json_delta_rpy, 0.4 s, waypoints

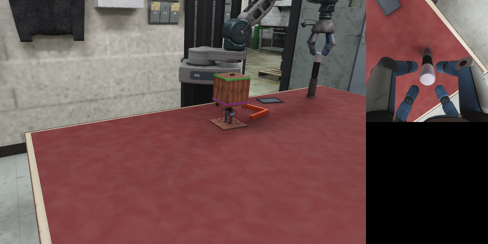R -56 610 1003, 0 0 -100, -59 81 0, 56, tips 0 -38 158, 37 0 157, 0 38 158, -37 0 157. Base. Camera 1516 47 1169, -93 -9 -36, -10 99 2

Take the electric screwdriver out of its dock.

{"arm": {"position": {"x": 0.4, "y": -0.6, "z": -99.5}, "rotation": {"roll": 0.0, "pitch": 0.7, "yaw": 0.0}, "thumb": {"thumb_x": 0.0, "thumb_y": -0.3, "thumb_z": -0.2}, "index": {"index_x": 0.4, "index_y": 0.0, "index_z": 0.0}, "middle": {"middle_x": 0.0, "middle_y": -0.3, "middle_z": -0.5}, "ring": {"ring_x": -0.4, "ring_y": 0.0, "ring_z": 0.0}}, "base": {"forward": 0.2, "left": 0.0, "turn_left": 0.0}}
